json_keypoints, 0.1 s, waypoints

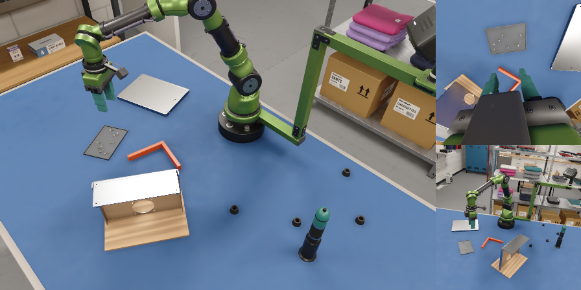R 376 -231 196, 0 0 -100, -84 -54 0, 46. Camera 737 625 913, -49 -49 -72, -72 70 1
{"arm": {"points": [376.0, -231.0, 315.8, 403.8, -212.9, 195.8, 348.0, -248.4, 195.8]}}

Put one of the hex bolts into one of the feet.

{"arm": {"points": [375.1, -245.6, 290.0, 403.4, -237.9, 170.0, 346.8, -252.5, 170.0]}}
